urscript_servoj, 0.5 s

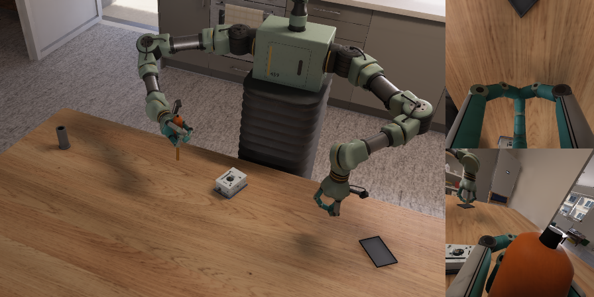R joints 71 72 -105 108 43 38 105, 516 -235 218, 62 79 3, 78 -61 -14, 0, tips 0 0 136, -16 -16 79, 1 -1 85. L joints 88 49 -103 96 -119 90 48, 509 293 90, 0 -2 -100, 89 46 -1, 1, tips 0 9 131, 7 -4 131, -7 -4 131. Torso joints 347. Base. Camera 1637 313 1158, -74 -27 -61, -37 93 4
servoj([1.2371, 1.2615, -1.8334, 1.8878, 0.7472, 0.6631, 1.8390]) # right
rq_move(254) # right
set_thumb([0.000, 0.000, 0.136]) # right
set_index([-0.016, -0.016, 0.079]) # right
set_middle([0.001, -0.001, 0.085]) # right
servoj([1.5393, 0.8607, -1.7905, 1.6741, -2.0706, 1.5675, 0.8314]) # left
rq_move(253) # left
set_thumb([0.000, 0.009, 0.131]) # left
set_index([0.007, -0.004, 0.131]) # left
set_middle([-0.007, -0.004, 0.131]) # left
set_torso([0.347])
set_base([0.000, 0.000, 0.0000])

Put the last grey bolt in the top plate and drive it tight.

servoj([1.2437, 1.2636, -1.8368, 1.8900, 0.7421, 0.6566, 1.8499]) # right
rq_move(252) # right
set_index([0.018, 0.002, 0.019]) # right
set_middle([-0.013, 0.014, 0.019]) # right
servoj([1.5079, 0.6036, -1.7436, 1.7350, -2.1139, 1.6042, 1.0632]) # left
rq_move(255) # left
set_thumb([0.000, 0.007, 0.130]) # left
set_index([0.003, -0.001, 0.128]) # left
set_middle([-0.002, -0.001, 0.127]) # left
